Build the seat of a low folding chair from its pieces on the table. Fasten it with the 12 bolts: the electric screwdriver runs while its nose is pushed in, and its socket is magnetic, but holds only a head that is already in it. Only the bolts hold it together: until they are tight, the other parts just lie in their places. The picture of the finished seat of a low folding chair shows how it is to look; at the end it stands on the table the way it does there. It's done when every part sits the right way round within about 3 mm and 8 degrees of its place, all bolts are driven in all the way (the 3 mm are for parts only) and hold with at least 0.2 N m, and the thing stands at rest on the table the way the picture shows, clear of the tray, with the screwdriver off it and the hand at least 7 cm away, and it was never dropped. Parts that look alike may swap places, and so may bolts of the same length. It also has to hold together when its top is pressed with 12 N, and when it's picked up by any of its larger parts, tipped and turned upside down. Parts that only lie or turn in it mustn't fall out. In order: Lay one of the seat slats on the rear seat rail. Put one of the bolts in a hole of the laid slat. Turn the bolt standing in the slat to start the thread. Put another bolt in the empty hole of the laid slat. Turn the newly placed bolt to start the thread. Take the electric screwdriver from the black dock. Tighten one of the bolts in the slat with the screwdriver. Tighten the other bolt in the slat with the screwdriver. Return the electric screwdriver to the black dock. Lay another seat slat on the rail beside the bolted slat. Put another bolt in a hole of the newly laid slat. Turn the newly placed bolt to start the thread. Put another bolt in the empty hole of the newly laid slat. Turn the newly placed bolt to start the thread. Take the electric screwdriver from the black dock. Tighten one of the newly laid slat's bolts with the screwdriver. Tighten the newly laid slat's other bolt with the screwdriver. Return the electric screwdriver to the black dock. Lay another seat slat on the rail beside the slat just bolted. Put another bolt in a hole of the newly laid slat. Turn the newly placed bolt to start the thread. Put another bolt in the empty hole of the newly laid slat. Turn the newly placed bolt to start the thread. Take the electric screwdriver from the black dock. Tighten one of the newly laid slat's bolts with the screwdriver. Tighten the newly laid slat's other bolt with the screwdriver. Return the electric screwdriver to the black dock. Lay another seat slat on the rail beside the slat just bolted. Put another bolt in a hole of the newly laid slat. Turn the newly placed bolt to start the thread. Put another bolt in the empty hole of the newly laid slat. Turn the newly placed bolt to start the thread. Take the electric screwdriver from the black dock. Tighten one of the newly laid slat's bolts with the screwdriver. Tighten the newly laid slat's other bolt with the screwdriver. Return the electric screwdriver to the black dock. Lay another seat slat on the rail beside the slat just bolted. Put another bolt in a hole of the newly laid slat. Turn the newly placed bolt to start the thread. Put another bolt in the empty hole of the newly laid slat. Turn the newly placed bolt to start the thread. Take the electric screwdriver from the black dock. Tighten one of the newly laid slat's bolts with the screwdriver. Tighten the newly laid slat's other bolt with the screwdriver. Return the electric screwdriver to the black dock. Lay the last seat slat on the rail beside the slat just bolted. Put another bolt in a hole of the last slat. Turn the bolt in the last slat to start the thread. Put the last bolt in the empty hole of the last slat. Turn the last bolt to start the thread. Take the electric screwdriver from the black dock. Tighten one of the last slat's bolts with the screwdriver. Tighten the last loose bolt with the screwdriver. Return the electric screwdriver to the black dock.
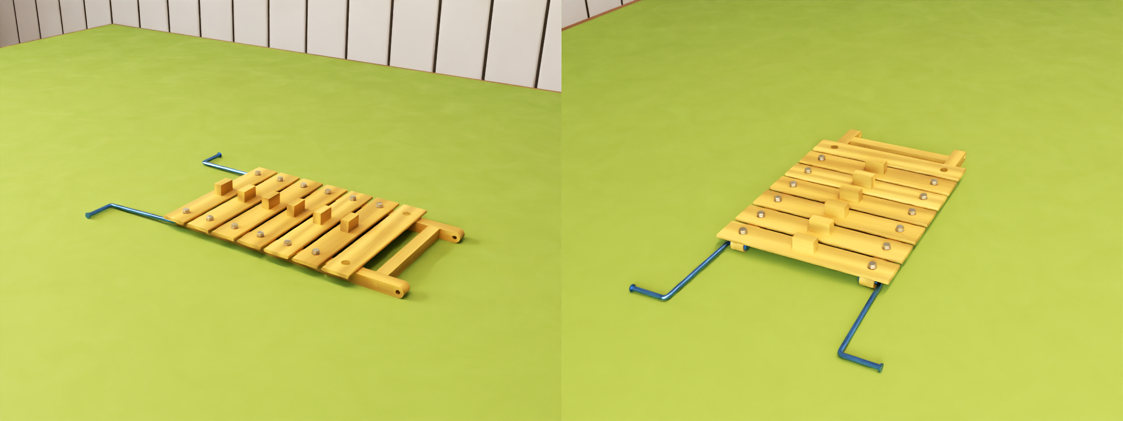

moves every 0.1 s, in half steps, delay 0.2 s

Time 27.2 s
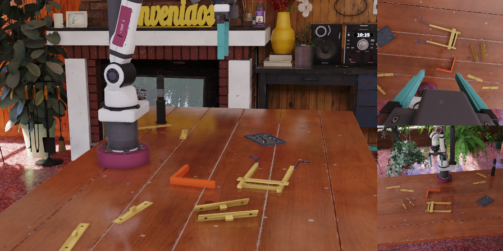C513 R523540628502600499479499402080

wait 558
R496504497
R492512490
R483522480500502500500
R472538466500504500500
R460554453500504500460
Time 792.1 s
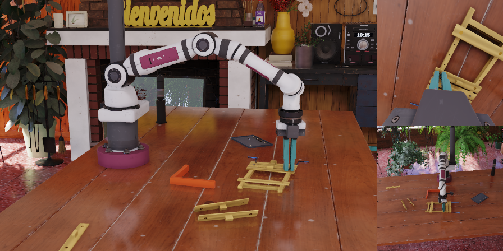C513 R573625628498600499402499519006

R500502500500610500500
R500502500500610500500
R502502500500610500500
R502502500500612500500
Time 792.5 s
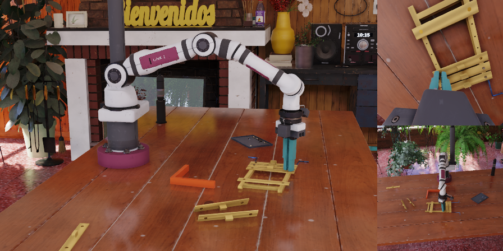C513 R574625628497600500447498585006

R502502500498612500500
R500502500498602500510
R500502500500560500500
hold
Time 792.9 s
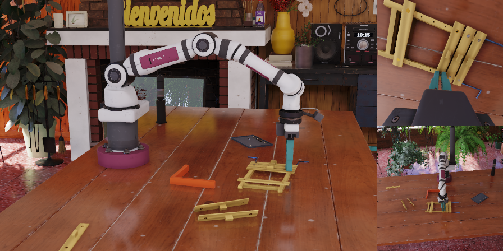C513 R575625627498600502517499599006

hold
hold
hold
hold
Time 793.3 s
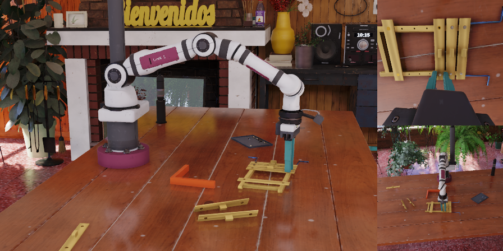C513 R575625627498600502542499591016

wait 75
R500496500
R500492500
R500490500
R500486500
R500482512500496500500
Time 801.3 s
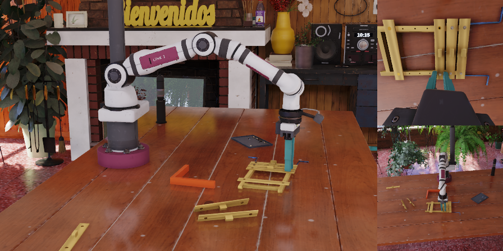C513 R575624627498600502542499591016

R497478528500492500500
R492484549498482502500
R486488571498470502493
R482490592500456502500
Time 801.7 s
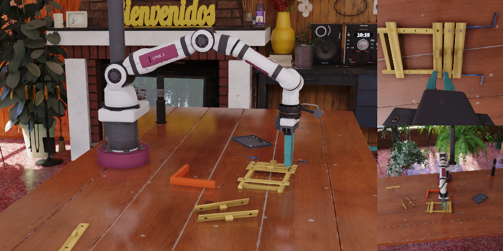C513 R575620631498600502538499593016

R479490608499446504500
R478492610497438505500
R477494606497432505500
R479496608499426506500
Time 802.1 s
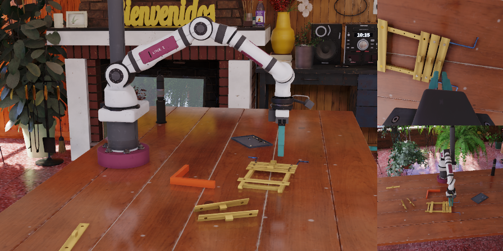C513 R571619648497600499510501599008

R482496613499424506500
R482498613497422505500
R480502610496420507500
R483502609498420508500
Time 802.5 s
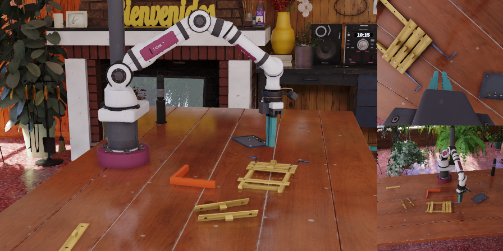C513 R566617675495600493452504588008

R485500607499422506500
R485504607499424506500
R483510609499428506500
R482510611499434504500
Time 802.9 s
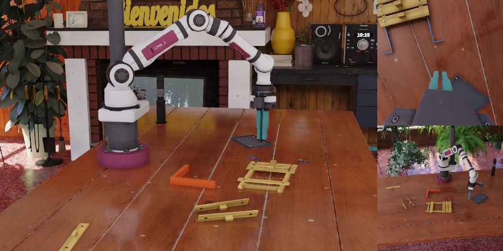C513 R562618695496599488415503553008

R480510612499440504500
R484512603499448504500
R487516587500460502500
R491518566502474502500
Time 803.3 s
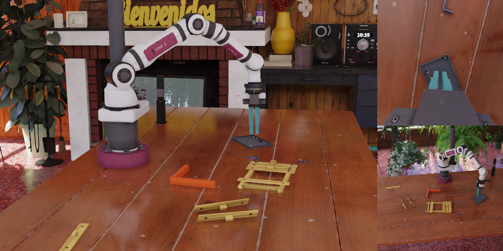C513 R557620721500599484400500501008

R493518544502484502500
R498516522502492500500
R500512508
R500508502
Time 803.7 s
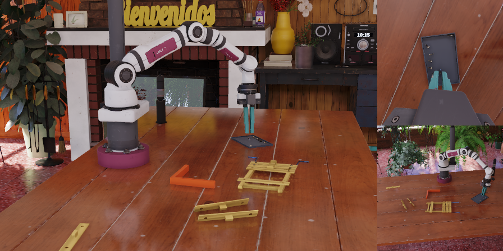C513 R555623733501599484401498483008

R500506500
R500504500
hold
hold
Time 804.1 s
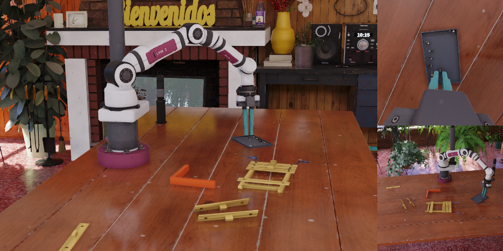C513 R555625734502599484401499483008

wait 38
R500500500500498500500
R500502500
R498506500500496500500
R498508500
